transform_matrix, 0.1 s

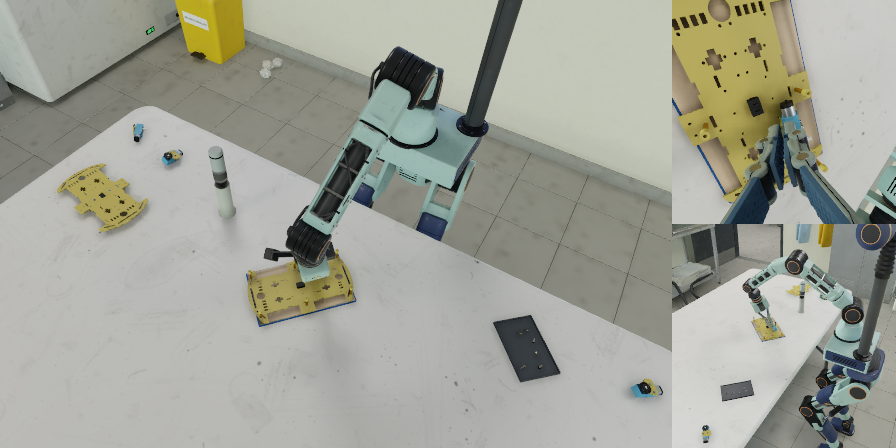R 510 -12 814, -34 -20 -92, -60 -70 38, 2. Base. Camera 1087 371 1830, -55 -31 -77, -52 85 3
matrix: 0.723 -0.600 -0.342 0.510 -0.680 -0.705 -0.201 -0.012 -0.120 0.378 -0.918 0.814; gripper: 0.002
base: 0.000 0.000 0.000

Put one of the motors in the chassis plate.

matrix: 0.725 -0.606 -0.327 0.512 -0.678 -0.712 -0.185 -0.012 -0.121 0.356 -0.927 0.813; gripper: 0.000
